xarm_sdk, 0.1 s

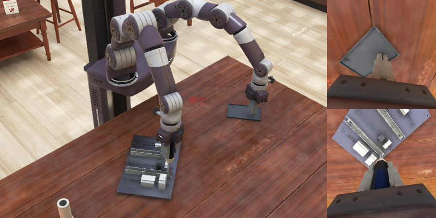R 396 -415 145, 0 -1 -100, 26 97 -1, 33. L 556 87 32, -4 -7 -100, 83 -56 1, 2. Base. Camera 860 -1362 1218, -35 68 -64, 89 46 1
right.set_servo_cartesian([395.9, -415.2, 145.4, -179.2, 0.2, 165.1])
right.set_gripper_position(294)
left.set_servo_cartesian([556.2, 86.7, 32.0, 179.4, 4.5, 55.6])
left.set_gripper_position(16)
base.move(0.0, 0.0, 0.0)

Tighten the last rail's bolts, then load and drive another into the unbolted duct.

right.set_servo_cartesian([395.8, -414.8, 143.2, -179.6, 0.1, 165.1])
right.set_gripper_position(4)
left.set_servo_cartesian([555.8, 85.8, 44.7, 179.6, 4.6, 55.6])
left.set_gripper_position(0)
base.move(0.0, 0.1, 0.0)
